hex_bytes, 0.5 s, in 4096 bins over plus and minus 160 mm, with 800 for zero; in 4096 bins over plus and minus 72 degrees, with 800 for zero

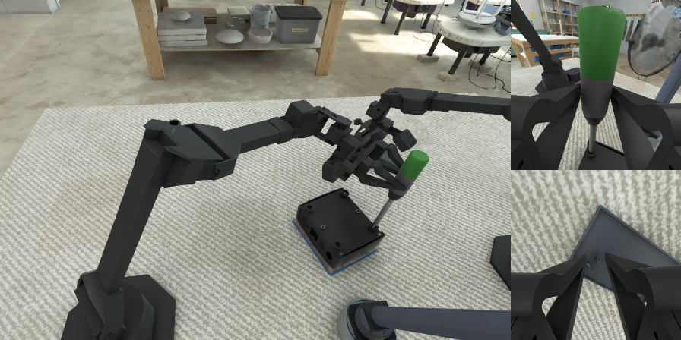R 355 591 645, -4 100 5, 74 0 67, 22. L 294 390 349, 73 17 -66, -67 0 -74, 32. Camera 625, 3 73 68, 100 -5 0

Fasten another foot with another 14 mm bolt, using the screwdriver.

800800800800800800A907CE7F780E7FE7FD7FD956
